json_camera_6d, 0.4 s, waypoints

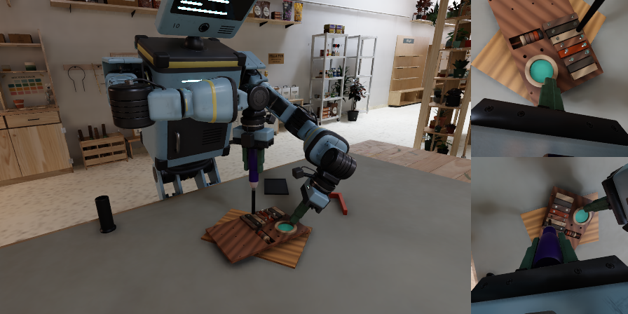R 54 31 795, 4 94 34, 87 14 -48, 34. L 176 185 791, -50 80 32, 12 -31 94, 0. Base. Camera 472, -3 -95 -31
{"right": {"position": [0.054, 0.031, 0.795], "rotation": [0.500, -0.310, 0.808, 0.865, 0.140, -0.482], "gripper": 0.034}, "left": {"position": [0.176, 0.185, 0.791], "rotation": [-0.856, -0.514, -0.061, 0.117, -0.308, 0.944], "gripper": 0.000}, "base": [0.000, 0.000, 0.000]}

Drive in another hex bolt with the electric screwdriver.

{"right": {"position": [0.055, 0.035, 0.796], "rotation": [0.501, -0.310, 0.808, 0.865, 0.138, -0.483], "gripper": 0.020}, "left": {"position": [0.177, 0.192, 0.795], "rotation": [-0.860, -0.506, -0.067, 0.115, -0.321, 0.940], "gripper": 0.000}, "base": [0.000, 0.000, 0.000]}
